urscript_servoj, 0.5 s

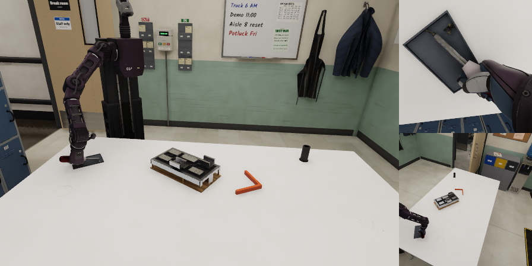R joints 51 51 -101 46 88 -66 -2, 310 -467 25, -86 -14 -49, 50 -11 -86, 0, tips 30 53 86, 17 29 60, 5 28 60, -7 25 56, -18 24 54. Torso joints 772. Base. Camera 1539 -703 671, -68 61 -41, 66 75 2
servoj([0.8911, 0.8941, -1.7624, 0.7987, 1.5307, -1.1463, -0.0310])
rq_move(255)
set_thumb([0.030, 0.053, 0.086])
set_index([0.017, 0.029, 0.060])
set_middle([0.005, 0.028, 0.060])
set_ring([-0.007, 0.025, 0.056])
set_little([-0.018, 0.024, 0.054])
set_torso([0.772])
set_base([0.000, 0.000, 0.0000])

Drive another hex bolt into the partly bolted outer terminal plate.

servoj([0.8726, 0.7976, -1.7434, 0.6054, 1.5867, -1.2356, -0.1329])
set_thumb([0.029, 0.055, 0.085])
set_index([0.018, 0.038, 0.046])
set_middle([0.005, 0.038, 0.050])
set_ring([-0.009, 0.036, 0.045])
set_little([-0.018, 0.035, 0.038])
set_base([0.000, 0.000, 0.0001])
